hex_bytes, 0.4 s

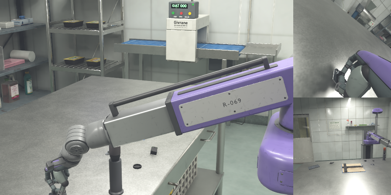R -280 635 1118, 1 100 -2, -70 2 71, 0, tips 18 38 104, 20 56 103, 6 33 74, -8 29 67, -17 31 60. Base. Camera 652, 0 28 96, 100 1 0

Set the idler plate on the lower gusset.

8027F947A800800800FFF800800800800800800800800800800800800800800800800800800
